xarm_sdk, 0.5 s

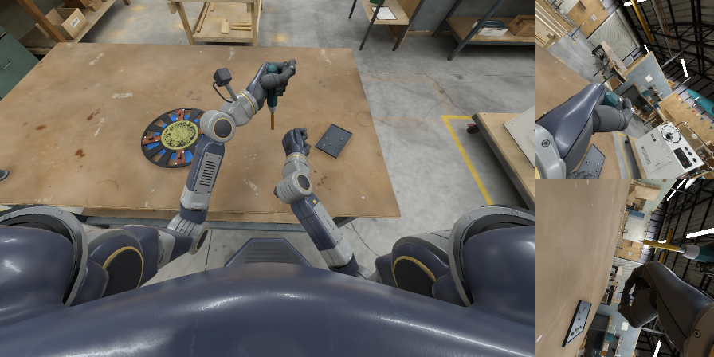R 483 -129 861, 61 -67 -41, 78 61 15, 0, tips 18 42 103, 20 53 104, 7 43 71, -9 40 63, -21 39 56. L 517 -77 1069, 10 -99 4, -99 -11 -10, 0, tips 35 -65 102, 20 -40 66, 5 -38 66, -9 -33 62, -22 -32 60. Base. Head 0 64. Camera 95 0 1350, 44 0 -90, 0 -100 0
right.set_servo_cartesian([482.9, -128.7, 860.6, 159.6, 64.0, 109.8])
right.set_gripper_position(0)
right.move_thumb(18.5, 41.9, 102.8)
right.move_index(20.1, 53.4, 103.6)
right.move_middle(6.7, 43.3, 70.5)
right.move_ring(-9.4, 40.3, 62.7)
right.move_little(-20.5, 39.0, 56.3)
left.set_servo_cartesian([517.3, -77.0, 1068.5, -68.0, -83.9, 164.1])
left.set_gripper_position(0)
left.move_thumb(34.8, -65.4, 101.7)
left.move_index(20.2, -39.6, 66.3)
left.move_middle(5.4, -38.3, 66.5)
left.move_ring(-9.4, -33.4, 62.3)
left.move_little(-22.4, -31.9, 59.6)
base.move(0.0, 0.0, 0.0)
head.move(0.0, 63.7)

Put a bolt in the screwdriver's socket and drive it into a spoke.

right.set_servo_cartesian([500.6, -175.0, 850.1, 159.8, 40.6, 90.6])
right.set_gripper_position(6)
right.move_thumb(17.4, 35.4, 105.9)
right.move_index(18.4, 58.4, 107.7)
right.move_middle(5.7, 43.2, 73.9)
right.move_ring(-10.4, 40.2, 66.4)
right.move_little(-20.7, 39.0, 59.8)
left.set_servo_cartesian([526.1, 37.0, 1047.0, -74.8, -84.2, 180.0])
left.move_thumb(34.0, -67.0, 100.6)
left.move_index(20.8, -46.2, 56.5)
left.move_middle(5.1, -45.3, 55.4)
left.move_ring(-10.8, -44.2, 53.7)
left.move_little(-22.7, -41.1, 47.7)
base.move(0.0, 0.1, 0.0)
head.move(-0.1, 63.6)
